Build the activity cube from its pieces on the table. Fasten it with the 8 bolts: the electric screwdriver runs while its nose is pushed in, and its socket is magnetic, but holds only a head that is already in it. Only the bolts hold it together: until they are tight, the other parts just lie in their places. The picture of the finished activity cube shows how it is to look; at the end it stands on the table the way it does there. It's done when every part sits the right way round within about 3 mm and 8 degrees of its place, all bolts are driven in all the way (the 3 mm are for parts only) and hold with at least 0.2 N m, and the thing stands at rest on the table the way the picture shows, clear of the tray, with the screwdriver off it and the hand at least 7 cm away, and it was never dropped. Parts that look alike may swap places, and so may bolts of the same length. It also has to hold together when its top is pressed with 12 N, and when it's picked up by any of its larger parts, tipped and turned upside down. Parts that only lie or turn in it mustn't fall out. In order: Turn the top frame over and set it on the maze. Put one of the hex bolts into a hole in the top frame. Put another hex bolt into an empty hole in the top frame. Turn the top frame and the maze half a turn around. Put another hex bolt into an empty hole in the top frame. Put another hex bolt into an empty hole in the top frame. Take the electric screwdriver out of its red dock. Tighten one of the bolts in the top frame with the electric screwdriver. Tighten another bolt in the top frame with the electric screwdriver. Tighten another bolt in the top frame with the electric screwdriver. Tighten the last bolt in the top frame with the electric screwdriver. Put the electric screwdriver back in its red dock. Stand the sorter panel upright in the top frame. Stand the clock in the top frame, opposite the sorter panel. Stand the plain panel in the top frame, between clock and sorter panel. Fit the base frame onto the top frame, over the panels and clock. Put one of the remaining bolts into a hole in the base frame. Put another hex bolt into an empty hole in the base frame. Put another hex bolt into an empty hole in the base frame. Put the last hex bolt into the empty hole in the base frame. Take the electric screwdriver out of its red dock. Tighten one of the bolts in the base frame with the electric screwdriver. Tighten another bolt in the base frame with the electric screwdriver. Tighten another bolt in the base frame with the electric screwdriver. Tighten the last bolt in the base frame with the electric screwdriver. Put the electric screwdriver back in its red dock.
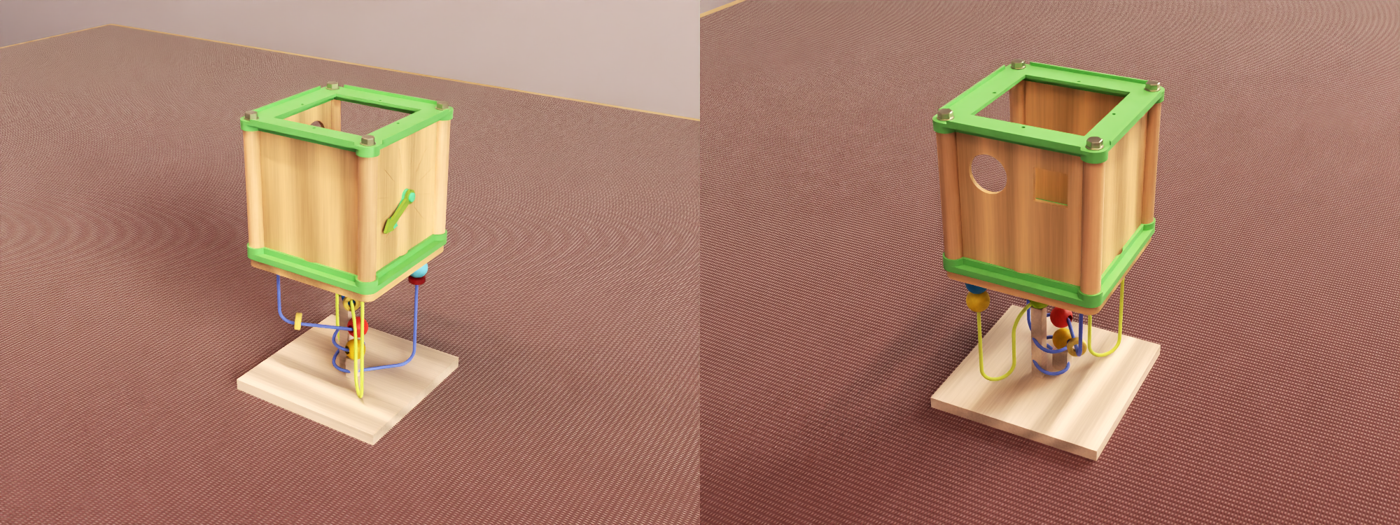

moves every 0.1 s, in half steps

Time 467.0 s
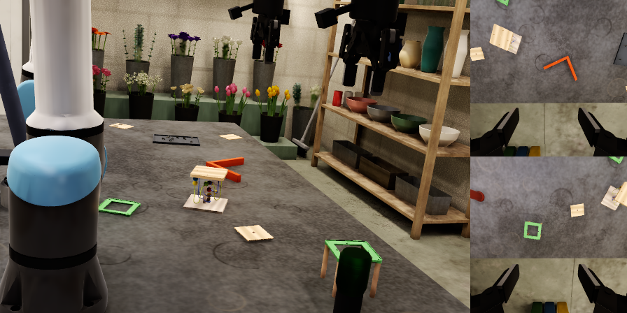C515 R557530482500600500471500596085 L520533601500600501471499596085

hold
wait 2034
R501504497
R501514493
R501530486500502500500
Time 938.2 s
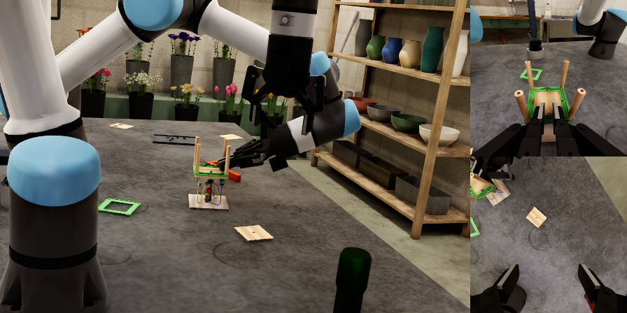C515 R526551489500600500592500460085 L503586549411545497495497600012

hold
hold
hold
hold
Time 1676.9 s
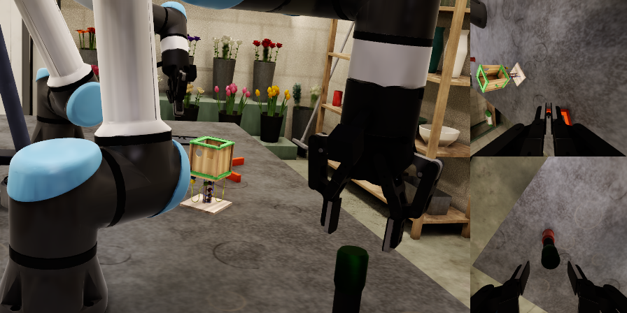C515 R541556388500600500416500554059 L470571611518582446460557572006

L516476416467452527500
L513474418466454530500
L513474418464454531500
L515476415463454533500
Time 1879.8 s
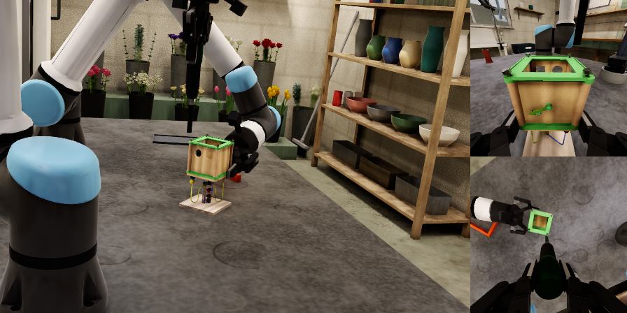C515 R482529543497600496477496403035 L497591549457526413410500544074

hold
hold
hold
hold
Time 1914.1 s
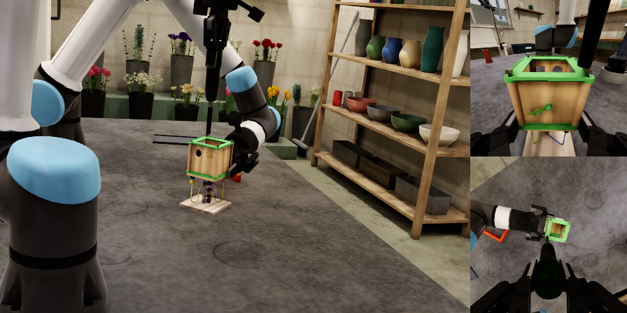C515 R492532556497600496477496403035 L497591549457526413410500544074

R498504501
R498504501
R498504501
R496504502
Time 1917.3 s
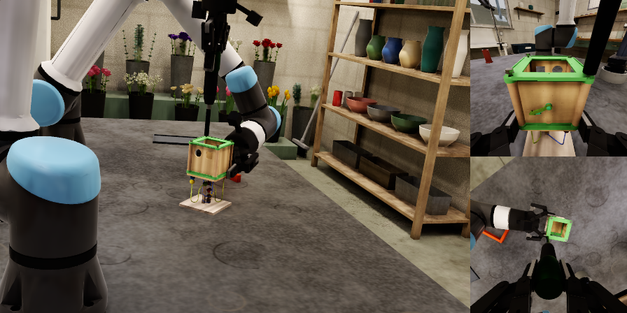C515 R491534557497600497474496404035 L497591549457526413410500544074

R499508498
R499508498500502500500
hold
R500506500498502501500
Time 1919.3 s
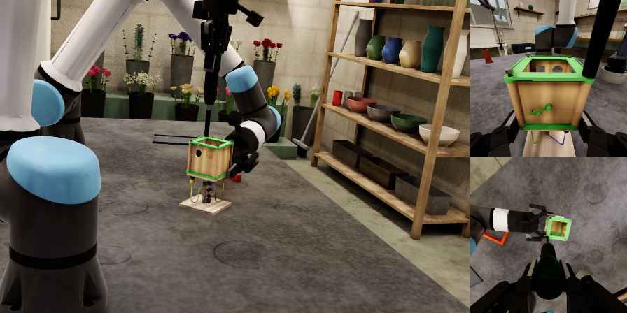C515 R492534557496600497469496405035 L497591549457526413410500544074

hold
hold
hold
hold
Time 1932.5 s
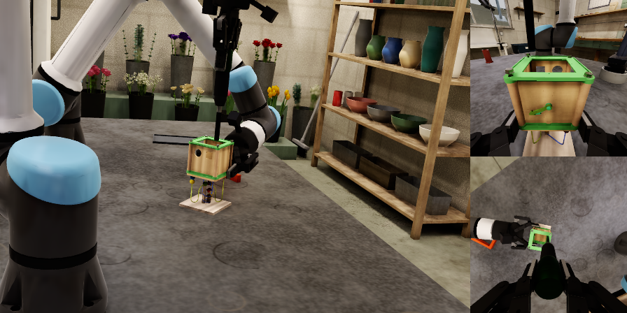C515 R498531537496600496476496403035 L497591549457526413410500544074

R503508489
R503508496
R502506499
R500504500
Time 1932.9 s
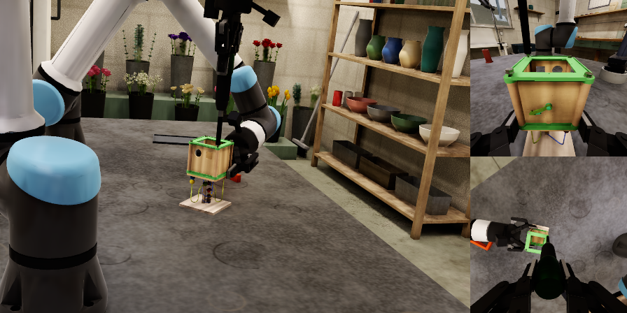C515 R499532536496600496477495403035 L497591549457526413410499544074

R499504498
hold
R500506500
R500506500
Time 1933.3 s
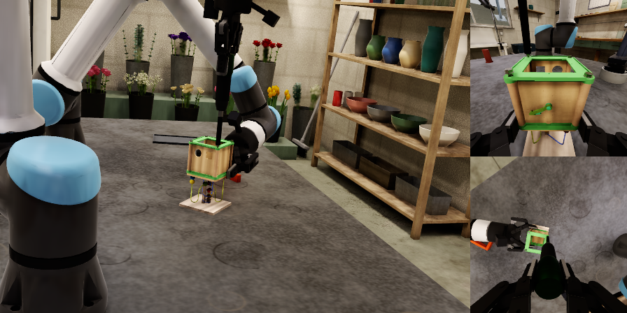C515 R499533536497600496477495403035 L497591549457526413410499544074

R500506500
hold
hold
hold
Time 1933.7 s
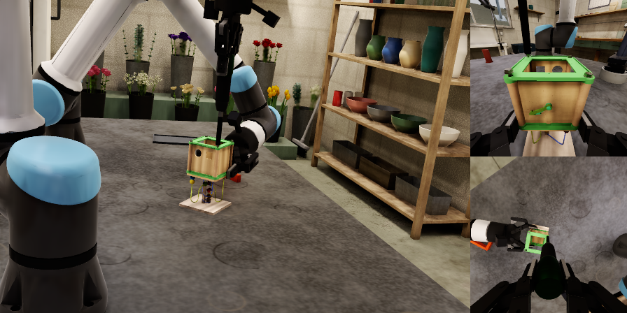C515 R499533536497600496477495403035 L497591549457526413410499544074

hold
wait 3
R499506498
R499508498
R500506500500502500500
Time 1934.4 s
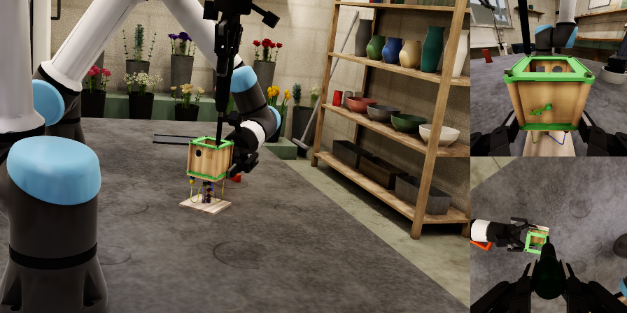C515 R499533536497600496477496403035 L497591549457526413410499544074

R500506500
hold
R500506500500502500500
R500506500
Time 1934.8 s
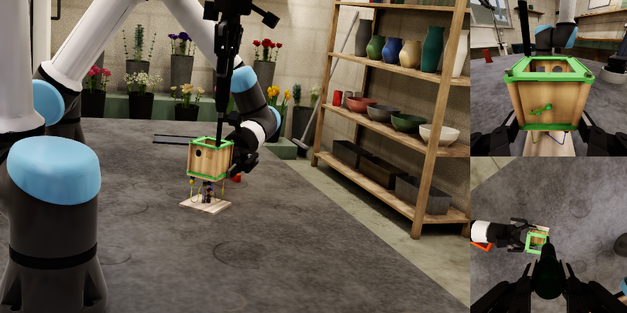C515 R499533536497600496475496403035 L497591549457526413410499544074

R500506500500502500500
R500506500
R500506500500502500500
R500506500500504500500
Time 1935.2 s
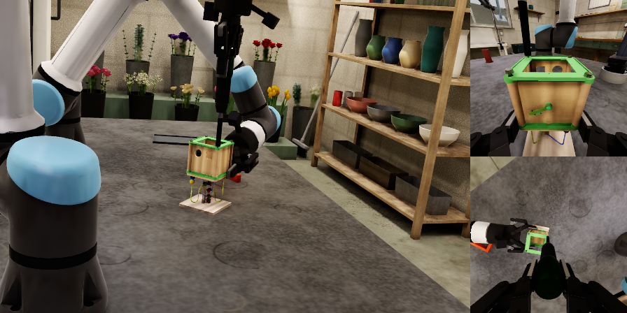C515 R499534536497600496474496404035 L497591549457526413410499544074

hold
R500506500
R500508500500502500500
hold
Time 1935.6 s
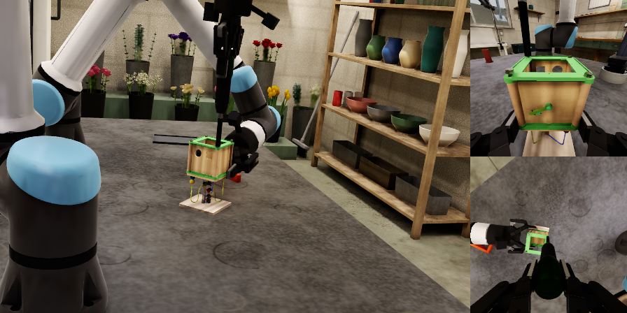C515 R499534536497600496473496404035 L497591549457526413410499544074

R500506500500502500500
hold
R499506498500502500500
R499506498500504500500
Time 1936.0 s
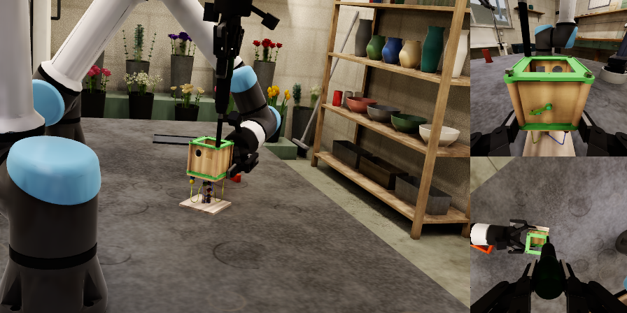C515 R499534536497600497471496404035 L497591549457526413410499544074

R500506500
hold
R500506500500502500500
hold
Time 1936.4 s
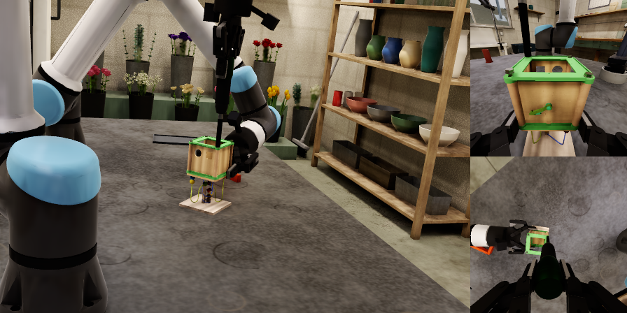C515 R499534536497600497470496405035 L497591549457526413410499544074

R500508500500502500500
hold
R500506500500502500500
hold
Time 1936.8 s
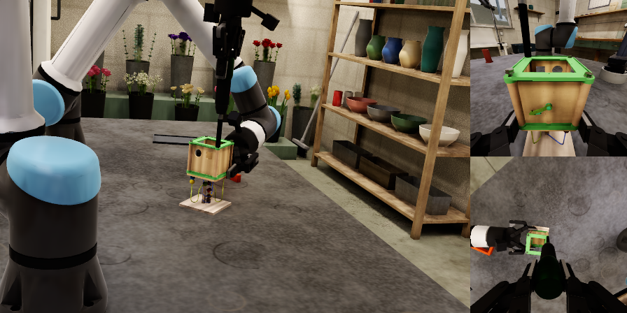C515 R499534536497600497469496405035 L497591549457526413410499544074

R499508498500502500500
R500498500500500500500
hold
hold
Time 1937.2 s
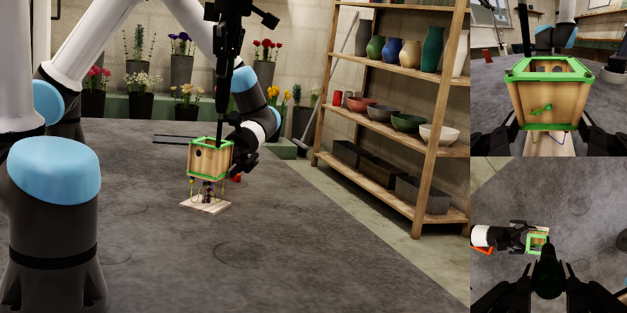C515 R499534536496600496469496405035 L497591549457526413410499544074

hold
hold
hold
hold
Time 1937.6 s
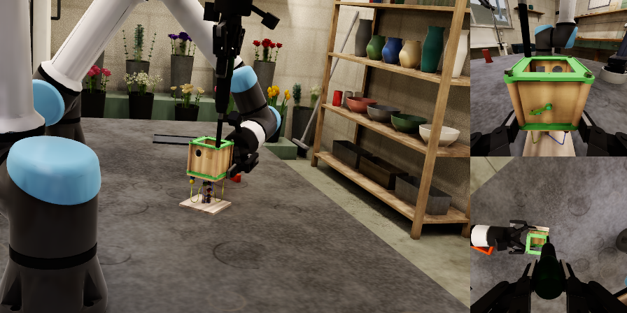C515 R499534536497600497469496405035 L497591549457526413410499544074

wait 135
R500500500
R500494500
R501486502
R506478506
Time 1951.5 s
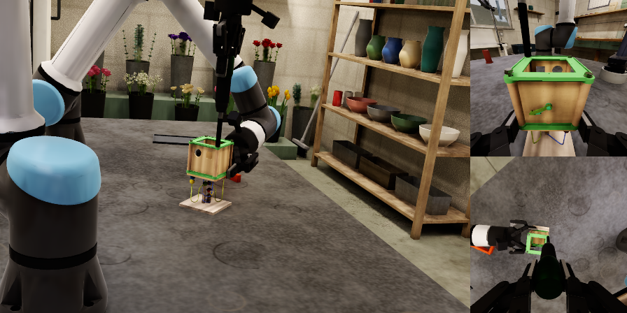C515 R499533536496600497469496405034 L497591549457526413410500544074

R512480518500498500500
R516488530500494500500
R519496540498492501500
R523498547500492500500
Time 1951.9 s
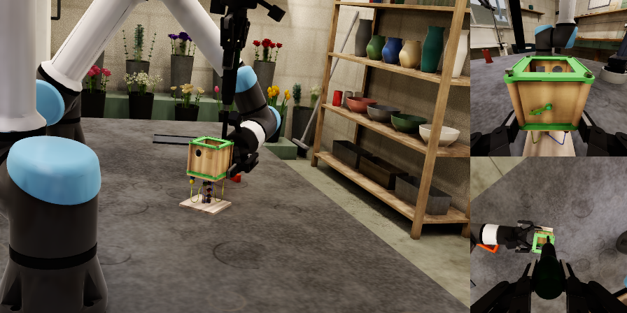C515 R502530542497600496473495404034 L497591549457526413410500544074

R520502546500494500500
R515504537502496499500
R511506524502496499500
R506508511
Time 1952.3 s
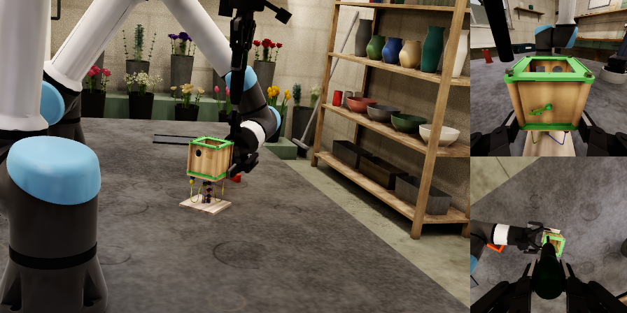C515 R506531550497600496477495403034 L497591549457526413410500544074

R502506504
R500504500
R500504500
R500504500
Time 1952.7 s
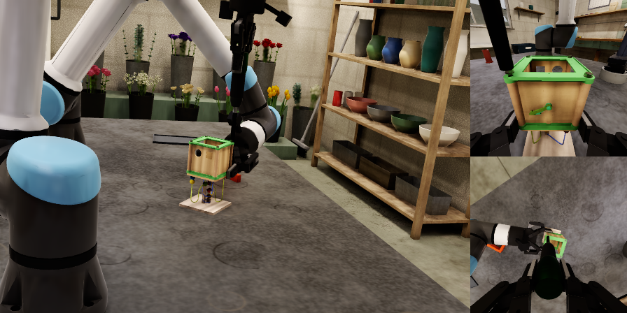C515 R506532550497600496477496403034 L497591549457526413410499544074

R498506501
hold
R500506500
R500506500
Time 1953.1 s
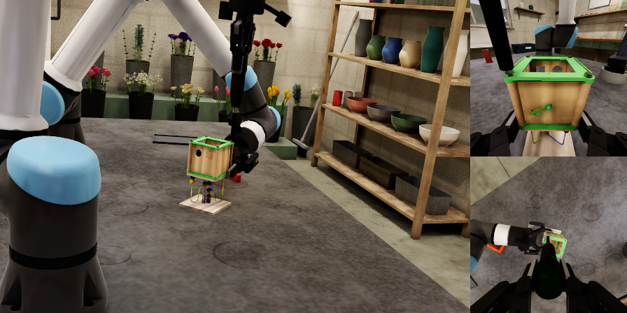C515 R506532550497600496477496403034 L497591549457526413410499544074

hold
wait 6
R500506500
R500508500501502502500
hold
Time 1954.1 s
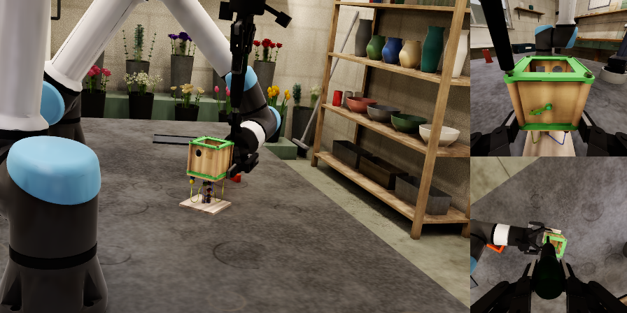C515 R506533550497600497476496403034 L497591549457526413410499544074

R500506500500502500500
R499506498
R499506498498502501500
hold
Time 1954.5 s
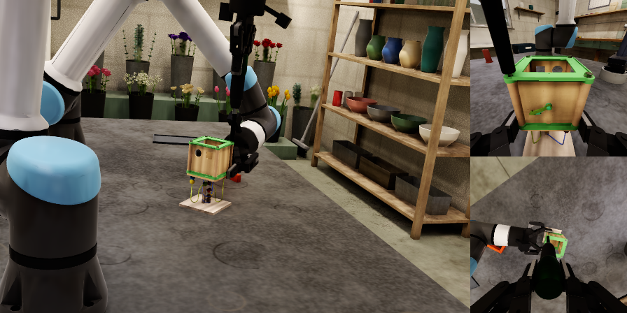C515 R506533550497600497475496403034 L497591549457526413410499544074

R500508500498502501500
hold
R499506498498502501500
R499506498
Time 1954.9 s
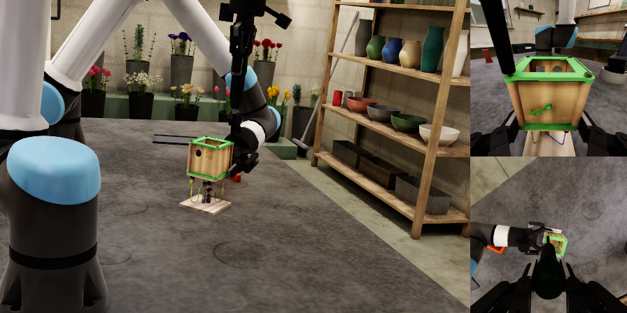C515 R506533550497600497474496404034 L497591549457526413410499544074

R499508498498502501500
R499508498498502501500
R499508498498502501500
R499508498498502501500
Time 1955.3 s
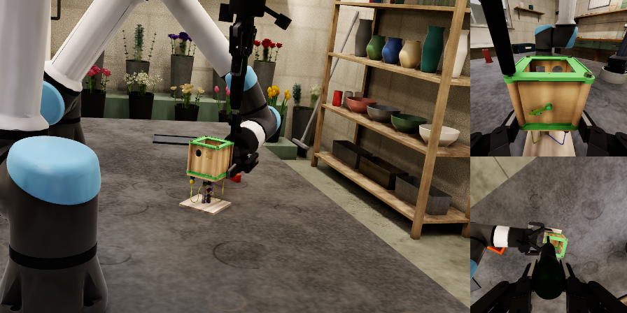C515 R506534550497600497473496404034 L497591549457526413410499544074

R499508498498502501500
R499506498498504501500
hold
R501508497
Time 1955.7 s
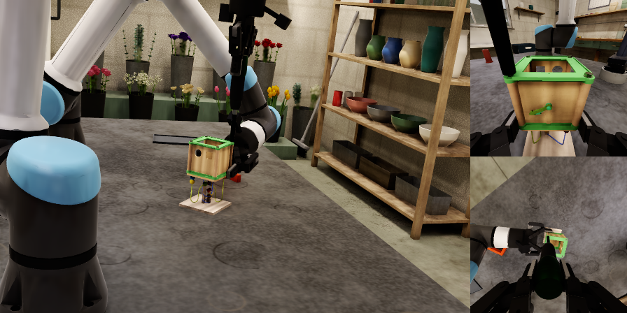C515 R506534550497600497471496404034 L497591549457526413410499544074

R501508497498502501500
R500508500
hold
R499508498498502501500
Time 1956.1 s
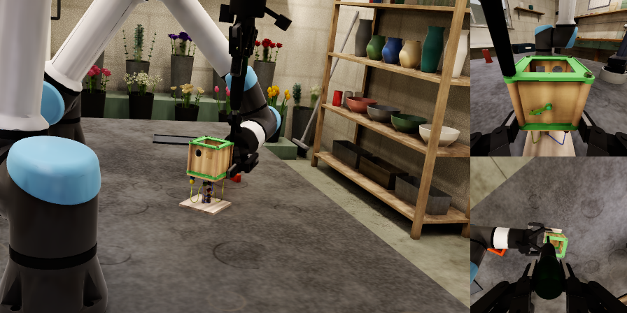C515 R506534550497600497470496405034 L497591549457526413410499544074

hold
R499508498500502500500
hold
R500506500498502501500
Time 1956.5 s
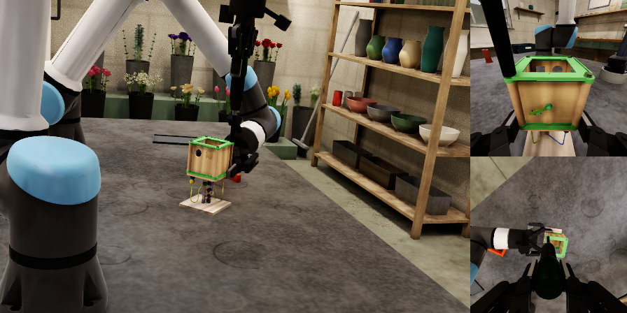C515 R506534550497600497469496405034 L497591549457526413410499544074

R500506500498504501500
R499508498
hold
R499508498498502501500
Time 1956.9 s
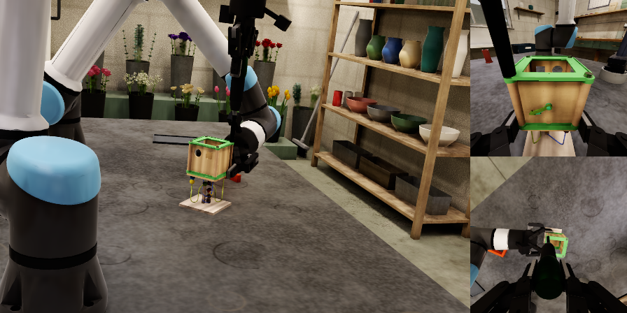C515 R506534550497600497468496405034 L497591549457526414410499544074

R500498500500502500500
hold
hold
hold
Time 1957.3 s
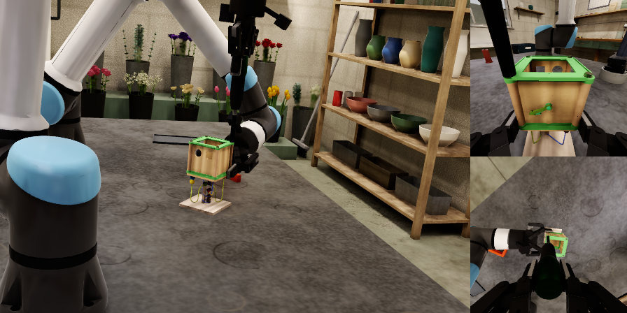C515 R506534550497600497467496406034 L497591549457526413410499544074

hold
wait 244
R500500500
R500496500
R500490500
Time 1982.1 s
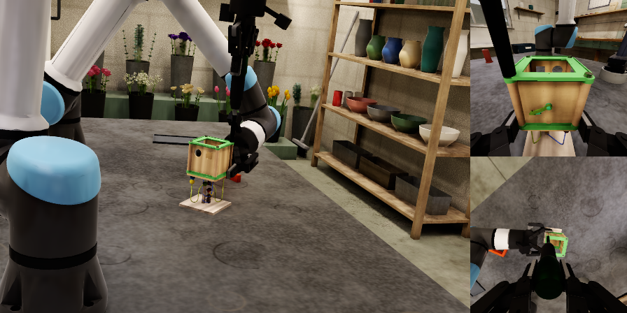C515 R506534550496600497467496406034 L497591549457526413410500544074

R499480498
R500470500
R500468500 L500500500500500500514
R500466500
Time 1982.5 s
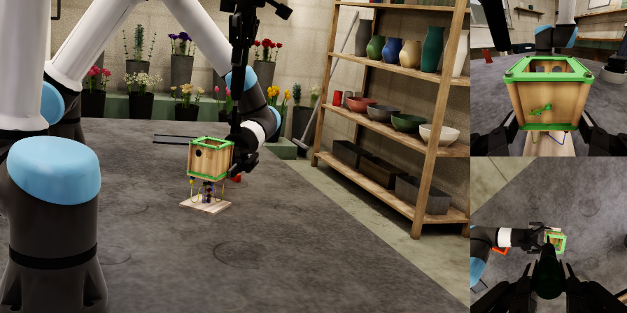C515 R506528550497600497467496406034 L497591549457526413410500544085

R500464500
R500474500
R500484500
R500492500
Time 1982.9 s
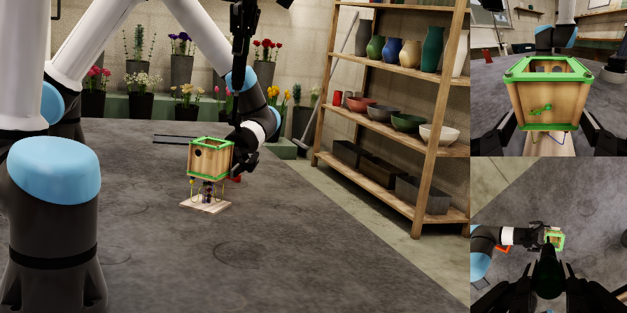C515 R506523550497600497467496406034 L497591549457526413410500544085

hold
R500498500
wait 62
R502494492500502500500 L504498507
R505488479500506500500 L509494516
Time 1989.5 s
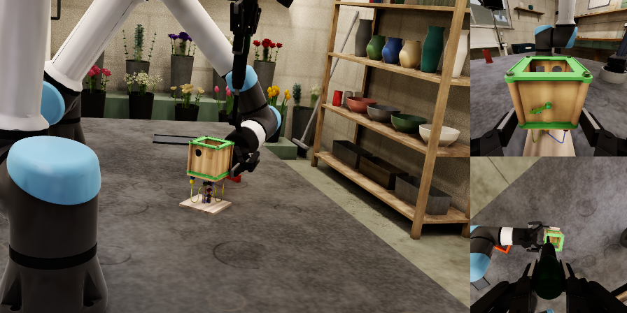C515 R506522549496600497466496406034 L498590550457526413410500544085

R507484458500512500500 L513492529
R511484437499520498500 L519488540
R519488417499526498500 L519482551504502498500
R523490404499530498500 L513474559508502493500
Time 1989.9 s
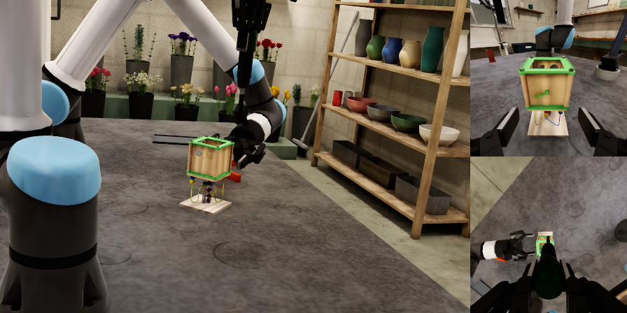C515 R509520537497600498454496411034 L501588557457527414410500544085

R523494399499532498500 L505464563516504483500
R524496401496532497500 L493456567523506476500
R525500400496534497500 L484448575531508469500
R528500401499534498500 L476444581537510464500
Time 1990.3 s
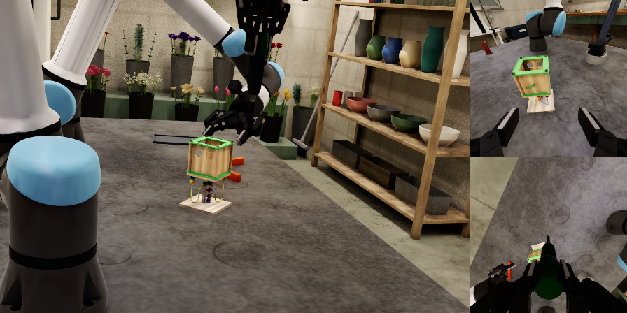C515 R514520512497600498431497427034 L500577575462551423413509549085

R526500402499532498500 L474444582539512463500
R525500400496532497500 L471446581540514465500
R524502401496534497500 L469452582541514466500
R522504402497534499500 L471454581542516468500
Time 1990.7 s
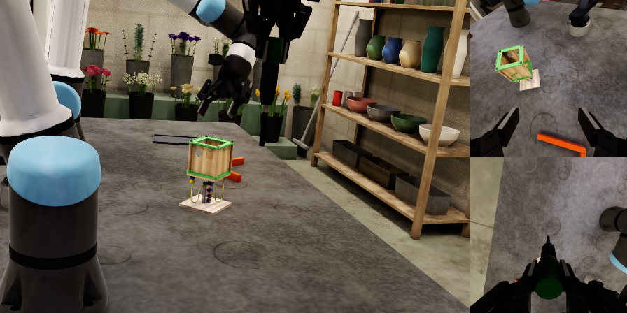C515 R520520491498600499416497446034 L494567593473578444421516560085

R521506400497532499500 L471456586544518467500
R522506397498532496500 L469456590545520469500
R525504398498534496500 L470458591544520472500
R526506397497534499500 L472458590545520474500
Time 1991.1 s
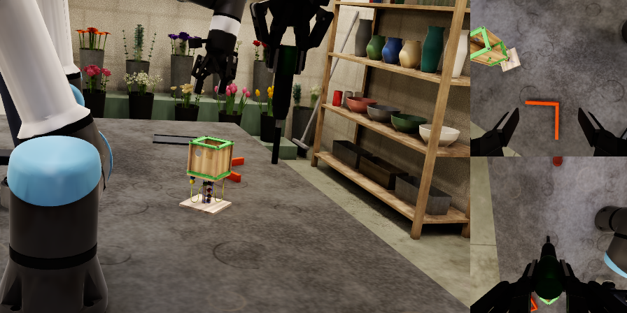C515 R524522472499600499406499466034 L488558610485594470432513573085

R527510399497534499500 L472462583542518477500
R527514399497534499500 L475468575540516481500
R526514397499532498500 L480478556529512487500
R526514397499532498500 L488486536520508491500
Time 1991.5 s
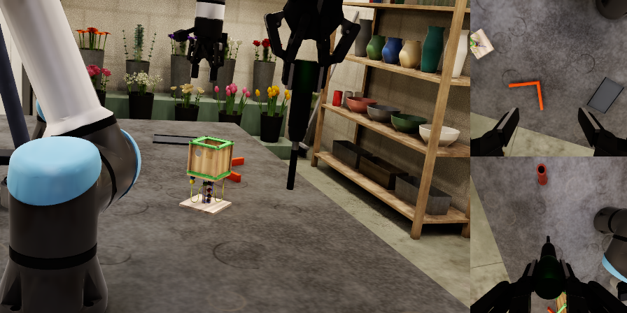C515 R529525447499600500400499493034 L483551626499600497443502582085

R526512397497534499500 L493494517512504496500
R526514397497534499500
R526516397497532499500
R526518397497532499500
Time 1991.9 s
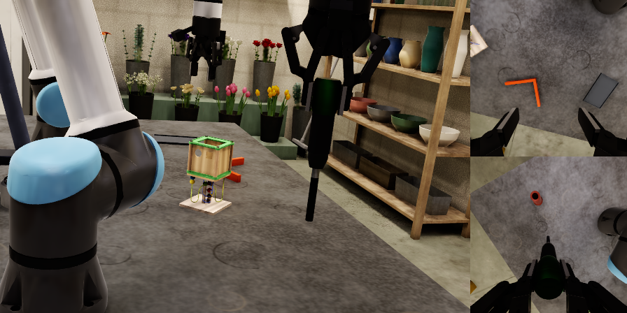C515 R535529425499600500402499518034 L483551628500600500444500583085

R525518398499534498500
R521514400499534498500
R520516403499532498500
R522520406497530499500
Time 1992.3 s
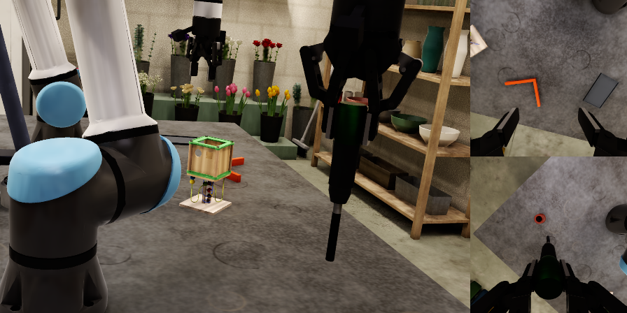C515 R538532406500600500408500538034 L483551628500600500444500583085

R521528416498528501500
R517532434500522500500
R512536459499512498500 L501500502
R506536478497506499500
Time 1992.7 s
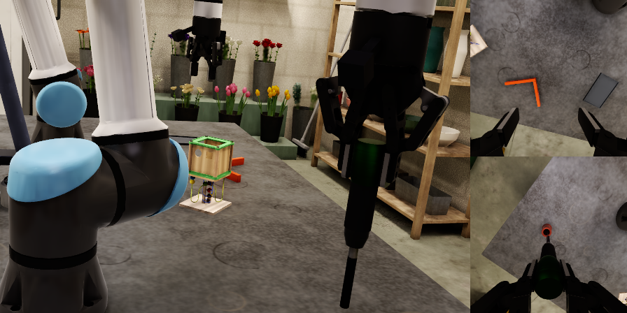C515 R541540391500600500415500553034 L483551628500600500444500583085

R502528492
R501518497
R502508499
hold
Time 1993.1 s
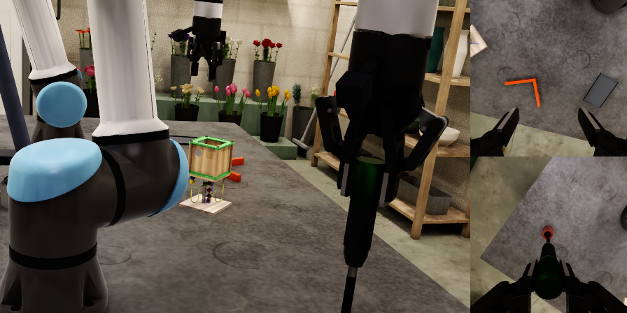C515 R542544391500600500416500554034 L483551628500600500444499583085

hold
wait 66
R499504498
R500510496
R501518493
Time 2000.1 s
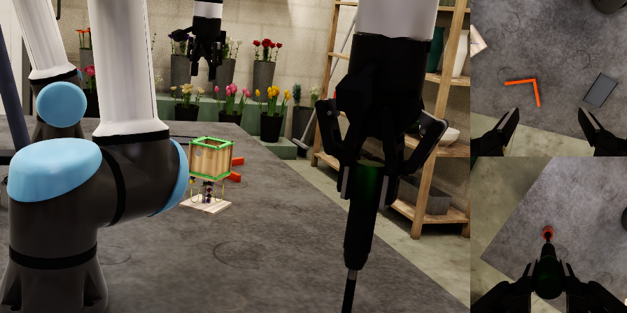C515 R542545390500600500416500554034 L483551628500600500444499583085

R500526491
R497536495
R499546498
R500548500
